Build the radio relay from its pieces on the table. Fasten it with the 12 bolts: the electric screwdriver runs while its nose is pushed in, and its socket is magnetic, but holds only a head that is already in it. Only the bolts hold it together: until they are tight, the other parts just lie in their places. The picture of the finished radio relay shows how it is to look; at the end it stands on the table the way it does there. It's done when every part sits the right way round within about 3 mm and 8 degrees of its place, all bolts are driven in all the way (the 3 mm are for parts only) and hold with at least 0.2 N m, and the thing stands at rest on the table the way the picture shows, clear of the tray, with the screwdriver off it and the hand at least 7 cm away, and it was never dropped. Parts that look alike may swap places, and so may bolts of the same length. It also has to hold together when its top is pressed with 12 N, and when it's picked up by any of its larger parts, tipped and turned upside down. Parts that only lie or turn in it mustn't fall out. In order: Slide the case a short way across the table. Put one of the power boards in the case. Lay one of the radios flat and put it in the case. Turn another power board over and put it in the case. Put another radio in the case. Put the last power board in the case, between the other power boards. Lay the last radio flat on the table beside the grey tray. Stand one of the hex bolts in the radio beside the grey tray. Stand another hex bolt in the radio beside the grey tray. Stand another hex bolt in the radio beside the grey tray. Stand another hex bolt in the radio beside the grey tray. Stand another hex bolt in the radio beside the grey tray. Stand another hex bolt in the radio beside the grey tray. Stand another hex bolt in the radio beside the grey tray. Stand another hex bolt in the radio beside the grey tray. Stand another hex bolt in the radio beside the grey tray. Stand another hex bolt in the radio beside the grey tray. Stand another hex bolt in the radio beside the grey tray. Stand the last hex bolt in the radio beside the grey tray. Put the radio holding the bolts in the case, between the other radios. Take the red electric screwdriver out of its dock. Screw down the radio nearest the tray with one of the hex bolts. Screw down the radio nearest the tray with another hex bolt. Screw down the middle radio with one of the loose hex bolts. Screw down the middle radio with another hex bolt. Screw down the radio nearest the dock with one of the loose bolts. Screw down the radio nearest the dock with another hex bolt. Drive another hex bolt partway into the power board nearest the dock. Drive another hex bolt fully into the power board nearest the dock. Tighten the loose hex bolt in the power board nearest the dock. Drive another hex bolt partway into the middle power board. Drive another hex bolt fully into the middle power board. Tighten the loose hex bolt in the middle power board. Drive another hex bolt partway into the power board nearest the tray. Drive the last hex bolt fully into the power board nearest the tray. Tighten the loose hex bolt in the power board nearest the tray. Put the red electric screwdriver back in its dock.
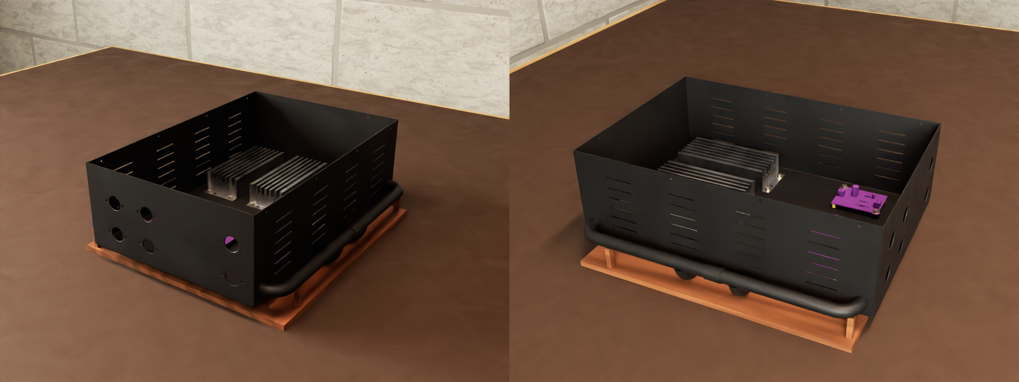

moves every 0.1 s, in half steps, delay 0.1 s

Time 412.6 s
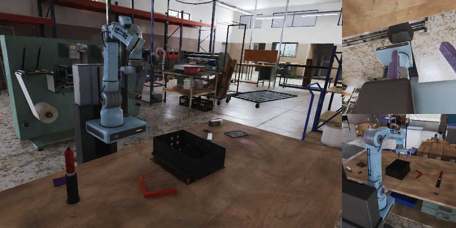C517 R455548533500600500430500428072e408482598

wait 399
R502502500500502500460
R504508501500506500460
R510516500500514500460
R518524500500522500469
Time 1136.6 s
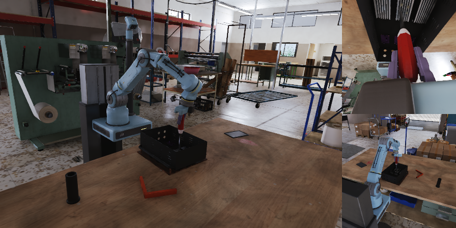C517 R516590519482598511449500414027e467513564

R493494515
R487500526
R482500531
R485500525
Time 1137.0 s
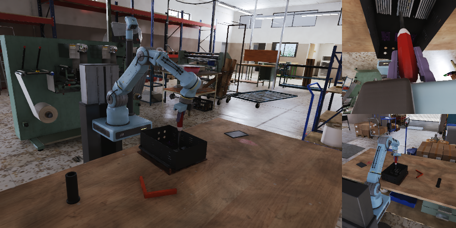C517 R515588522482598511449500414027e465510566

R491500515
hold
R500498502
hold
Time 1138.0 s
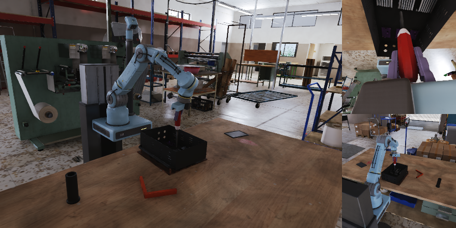C517 R512588526482598511449500414027e463507568

hold
hold
hold
hold
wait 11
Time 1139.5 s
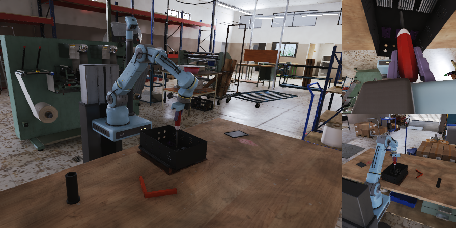C517 R512588526482598511449500414027e463507568

hold
hold
hold
hold
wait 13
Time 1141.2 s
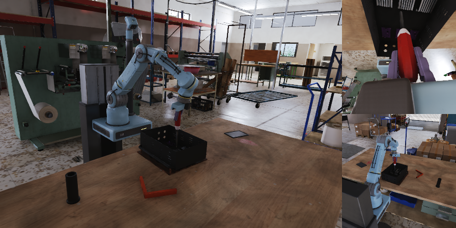C517 R512588526482598511449500414027e463507568

hold
hold
hold
hold
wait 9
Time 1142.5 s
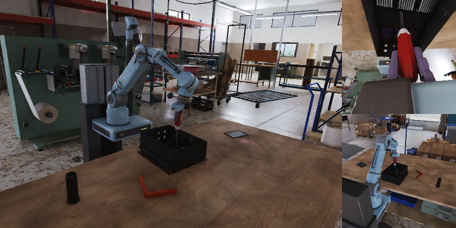C517 R512588526482598511449500414027e463507568

hold
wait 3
R500506500
R500516502
R502526502
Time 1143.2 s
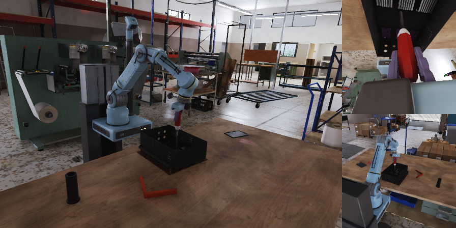C517 R512589526482598511449500414027e464508568

R502532500
R500528500
R500516498
R500508500
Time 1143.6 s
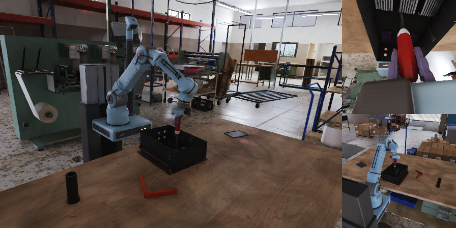C517 R513595526482598511449500414027e465509567

R500506500
R500504500
R500504500
hold
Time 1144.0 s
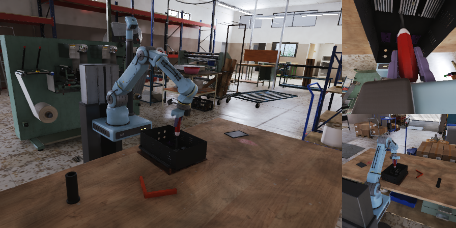C517 R513597526482598511449500414027e466510567

hold
hold
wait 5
R500500500
R500502500
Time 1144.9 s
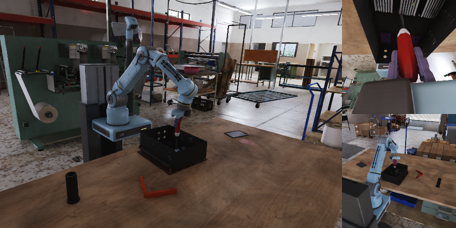C517 R513598526482598511449500414027e466510567

R500506500
R500508500
R502510500
R502512500
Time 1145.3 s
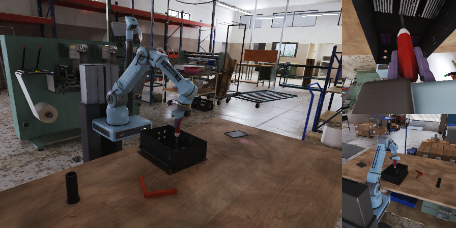C517 R513598526482598511449500414027e466511566

hold
R500508500
R500508500
hold
